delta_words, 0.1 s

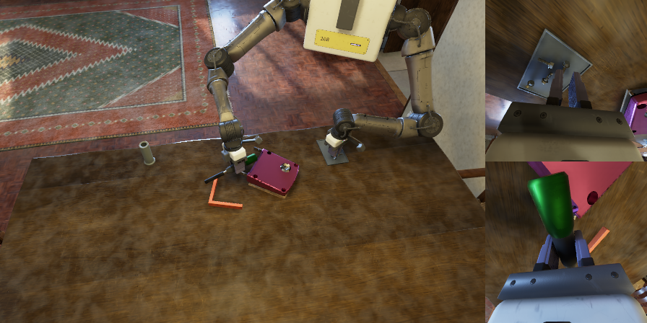R -33 1002 796, 13 98 -17, 50 -21 -84, 29. L 374 1046 911, 0 100 0, -81 0 -59, 14. Base. Camera 1095, -1 77 63, 100 1 0

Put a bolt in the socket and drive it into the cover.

R right 43 up 17 near 17 tipnear 3 cw 3 tipright 4 close 11 L right 1 down 9 away 2 tipaway 0 B500500500
